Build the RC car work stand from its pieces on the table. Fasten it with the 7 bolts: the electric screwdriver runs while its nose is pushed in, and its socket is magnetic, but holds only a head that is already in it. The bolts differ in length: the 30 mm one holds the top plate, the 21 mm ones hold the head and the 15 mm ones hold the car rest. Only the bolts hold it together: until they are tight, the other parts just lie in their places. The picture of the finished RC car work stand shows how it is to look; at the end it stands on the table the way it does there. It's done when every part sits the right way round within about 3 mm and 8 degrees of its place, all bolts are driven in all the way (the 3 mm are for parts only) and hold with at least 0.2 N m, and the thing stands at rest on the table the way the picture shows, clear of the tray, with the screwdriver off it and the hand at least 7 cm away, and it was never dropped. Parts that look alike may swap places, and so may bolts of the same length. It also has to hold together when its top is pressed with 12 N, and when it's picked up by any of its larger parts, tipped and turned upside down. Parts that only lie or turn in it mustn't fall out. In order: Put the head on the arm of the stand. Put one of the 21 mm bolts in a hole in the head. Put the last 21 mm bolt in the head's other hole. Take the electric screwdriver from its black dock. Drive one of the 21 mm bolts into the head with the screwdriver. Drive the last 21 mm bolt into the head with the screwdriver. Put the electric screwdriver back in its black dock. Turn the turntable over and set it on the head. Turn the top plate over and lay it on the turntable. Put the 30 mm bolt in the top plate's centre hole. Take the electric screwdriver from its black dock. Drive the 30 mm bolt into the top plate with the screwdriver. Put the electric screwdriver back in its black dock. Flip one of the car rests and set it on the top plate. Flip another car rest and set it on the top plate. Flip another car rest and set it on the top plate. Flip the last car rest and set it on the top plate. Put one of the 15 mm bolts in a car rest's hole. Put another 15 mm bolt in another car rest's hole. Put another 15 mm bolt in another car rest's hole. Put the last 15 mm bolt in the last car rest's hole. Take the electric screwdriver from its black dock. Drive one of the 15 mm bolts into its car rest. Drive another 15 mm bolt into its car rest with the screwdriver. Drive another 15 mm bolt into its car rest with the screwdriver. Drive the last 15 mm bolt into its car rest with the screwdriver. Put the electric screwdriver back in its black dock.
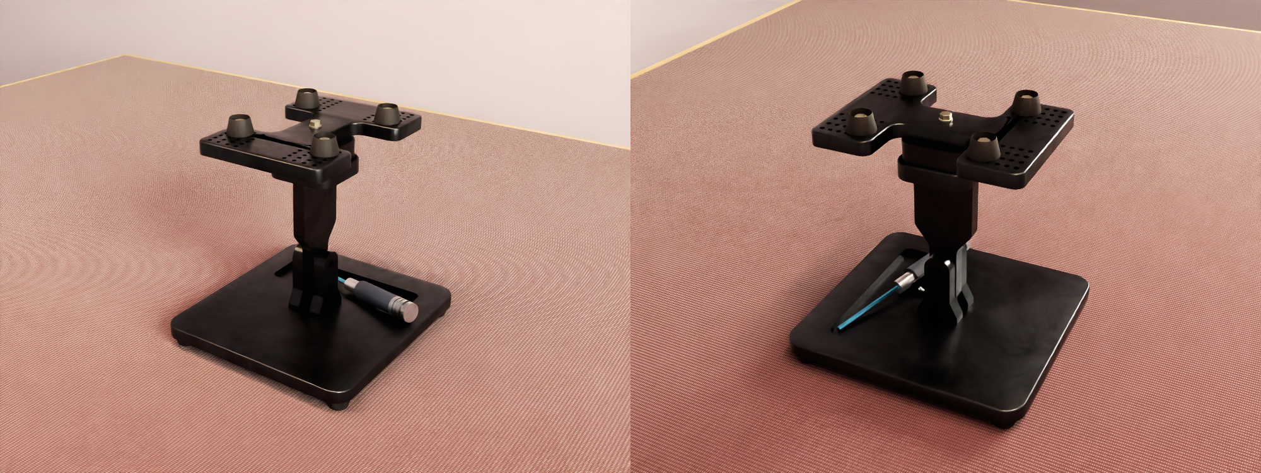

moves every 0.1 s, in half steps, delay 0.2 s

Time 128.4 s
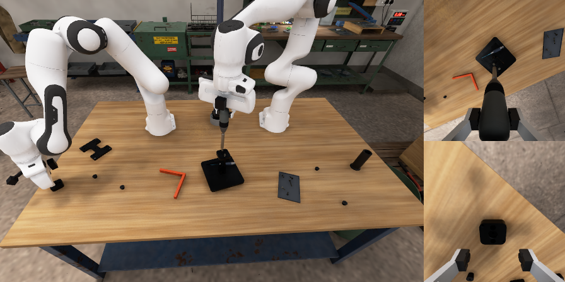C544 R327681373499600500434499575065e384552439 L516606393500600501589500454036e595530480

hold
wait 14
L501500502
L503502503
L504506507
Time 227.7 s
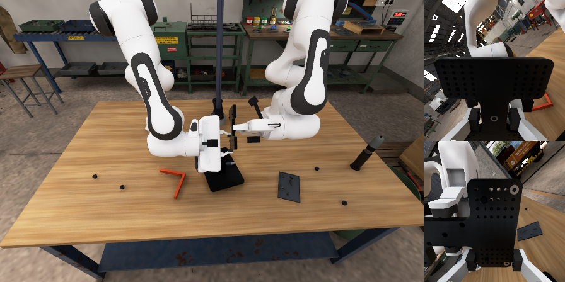C544 R523622373600501505503570429043e429537442 L521607375400500496497571571033e600531467

hold
hold
L500500500
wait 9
R500500500500500500514
R500500500500500500513
hold
hold
hold
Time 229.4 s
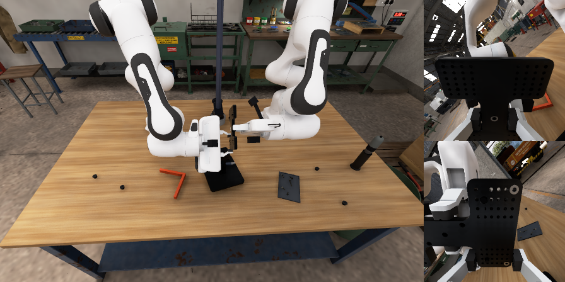C544 R523622373600501505503570429047e429537442 L521607375400500496497571571033e600531467

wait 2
R496500499
R489500499
R478500499 L504498501
R470498499 L511498501
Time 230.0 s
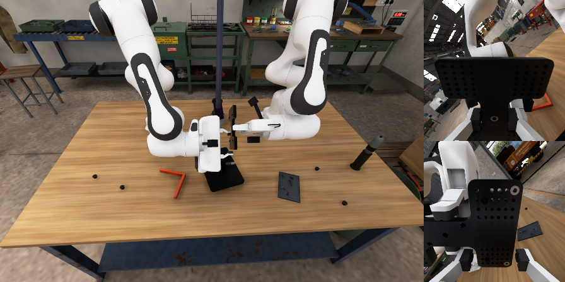C544 R523622373600501505503570429056e429537442 L521607375400500496497570571033e600531467

R463498498 L521498499
R463500498 L530500501
R470502499 L530500501
R481500500 L522498501
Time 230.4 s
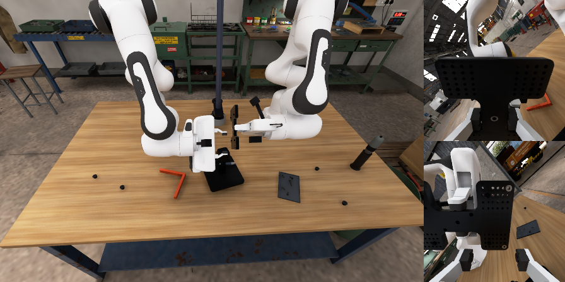C544 R517622372600501505503570429056e429536444 L524607376400500495497571571033e600531467

R492498501 L511498501
hold
R500500500
hold
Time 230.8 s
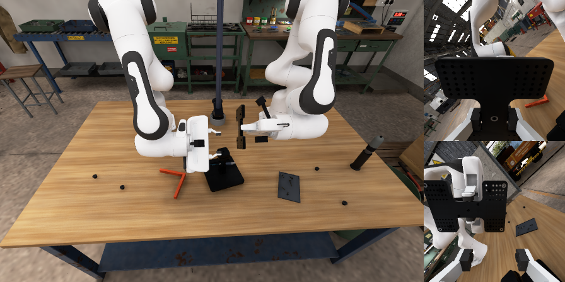C544 R513622372600501505503570429056e428535446 L528607376400500495497570571033e602531468

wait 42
R497500499 L501500502499500498500
R487502500499500503500 L506504504498500494500
R472506499497500505503 L511510509497500486500
R449512498492500513500 L516520516494502475500
R428520499488498521492 L517530524489502461500
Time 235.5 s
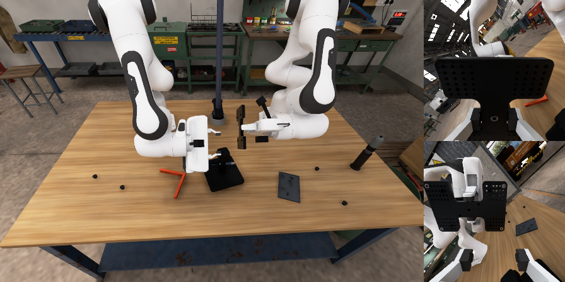C544 R512622372600501505503570429056e428535446 L529607376400502496498571570033e602531469

R413526498483496531500 L515542533487504448500
R404536498480496536489 L511550540486506439500
R400540498479494539500 L508554542485508436500
R398542498480494541497 L503554539484510434500
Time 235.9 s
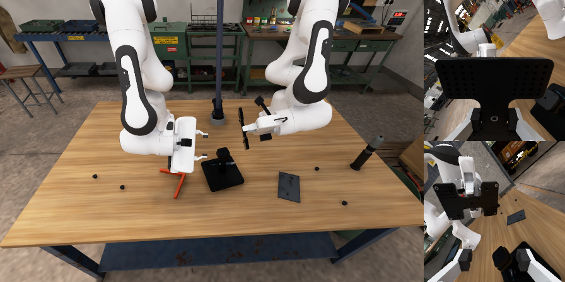C544 R498626372599516505494564423056e428533451 L532614381404527497518573565033e606529476

R400544498479492543500 L498554539485512431500
R401546500479490543497 L496556537486514433500
R400548498481488542500 L492556534488516434500
R400548498482488542497 L492556532490516434500
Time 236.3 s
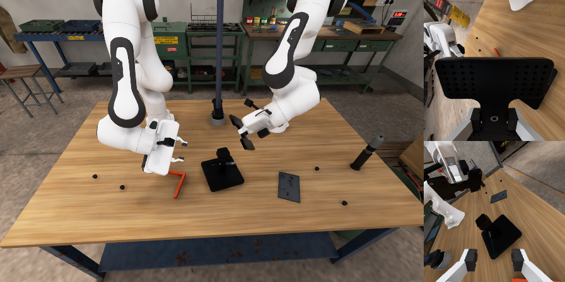C544 R477635372590543505481548414045e428531457 L534625389427568498556562556033e606529483

R402548497482486542500 L489556531493518435500
R402550497482486542497 L487556530494518439500
R402552497485486543500 L487548523495516447500
R403554499487484542500 L485540518496514457500
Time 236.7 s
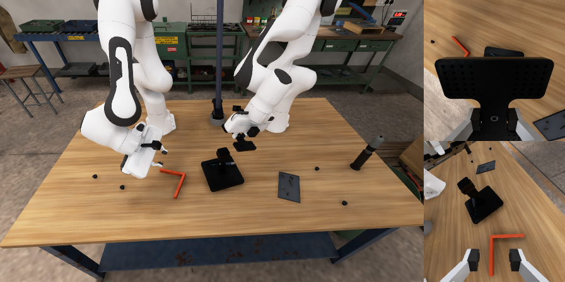C544 R456644371573568504478529407039e427531458 L532637396466594500585531544033e601529482

R404554498487482542500 L489528510499510473500
R404556498487482542496 L491518505501506485500
R407558500489482542500 L496506501500502494500
R408560502491482543500
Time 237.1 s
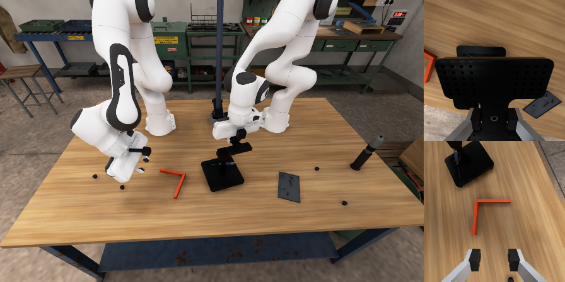C544 R436655371551586503483513402036e424532456 L529646400498600500594502534033e595530475

R409564499491480543500 L500498500500500500500
R415564497493480542500e458522457
R428564499496482537500
R443556500495486529500
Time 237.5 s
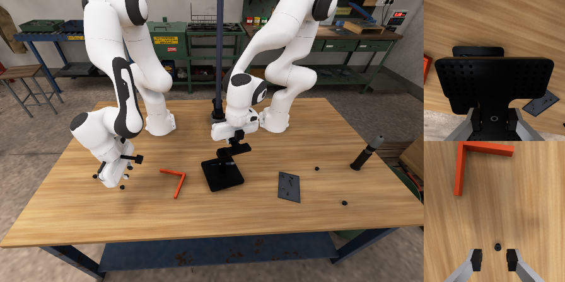C544 R416667371523597501495503400032e419534449 L529647400501600500594500533033e594531474

R462544500496490520500
R479530501498494513500
R494514500
hold
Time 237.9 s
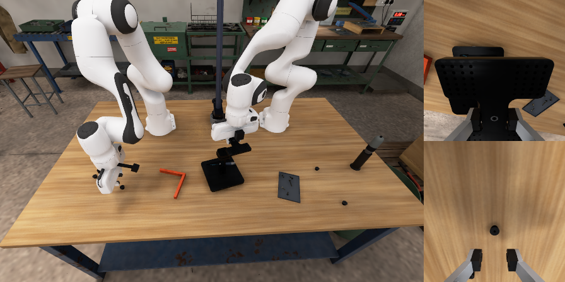C544 R404679371503600500505500400032e412539441 L529647400501600500594500533033e594531474

R500500500
hold
hold
hold
hold
